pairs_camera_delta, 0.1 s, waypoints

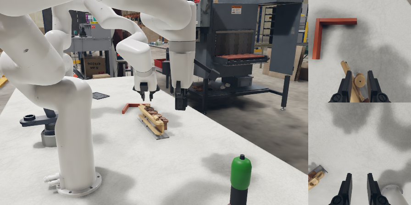R 83 -6 788, 2 96 29, -27 28 -92, 26. L -33 -33 1244, 7 68 73, 99 2 -11, 27. Camera 1201, -1 -96 -29

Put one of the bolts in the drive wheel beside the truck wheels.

R: position x=+0 y=+0 z=+0 | L: position x=+0 y=-2 z=+2 rotation rx=-0.5 ry=-0.1 rz=+0.0
